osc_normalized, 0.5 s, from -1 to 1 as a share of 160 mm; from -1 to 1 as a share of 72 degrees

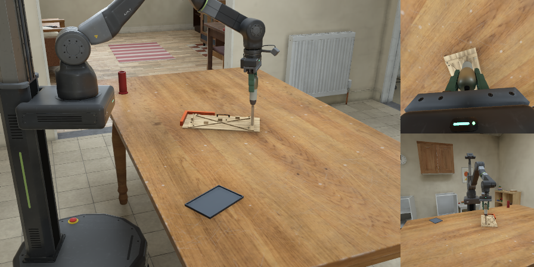R 713 90 933, 5 -1 -100, -35 -94 -1, 34. Base. Camera 452 -1508 1420, 3 92 -39, 100 -3 0

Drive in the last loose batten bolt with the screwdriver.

[-0.005, 0.008, -0.008, 0.000, 0.000, 0.000, 0.97, 0.000, 0.000, 0.000]
